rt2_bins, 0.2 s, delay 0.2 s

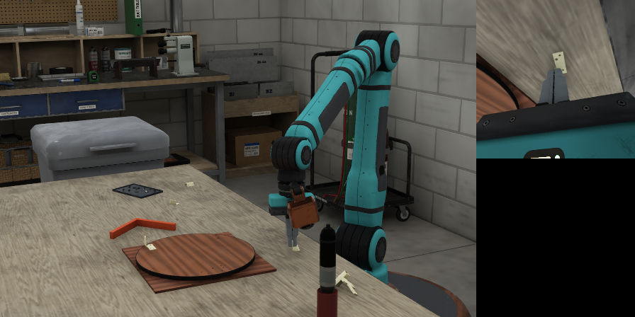R 419 235 29, 4 8 -100, -94 33 -1, 0. Camera 1220 1724 644, -39 -89 -23, -91 41 -2

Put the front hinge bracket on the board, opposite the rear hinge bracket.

0 133 123 134 127 130 100 255
